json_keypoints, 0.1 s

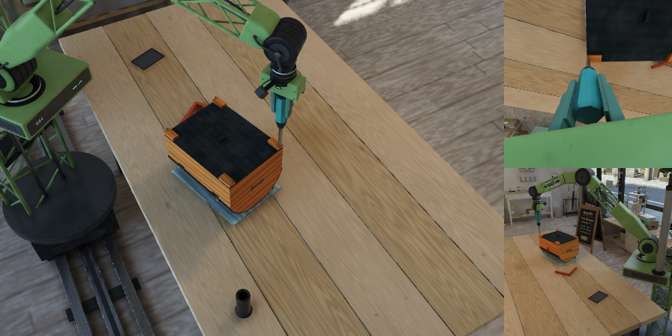R 1005 93 343, 0 0 -100, -100 10 0, 32. Base. Camera 1396 -870 1368, -28 57 -77, 90 44 -1
{"arm": {"points": [1006.0, 93.0, 462.9, 1031.2, 90.8, 342.8, 979.8, 95.9, 343.0]}, "base": [0.0, 0.0, 0.000]}

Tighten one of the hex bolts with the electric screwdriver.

{"arm": {"points": [1005.6, 93.0, 463.9, 1015.7, 92.4, 343.9, 995.6, 94.4, 343.9]}, "base": [0.0, 0.1, 0.000]}
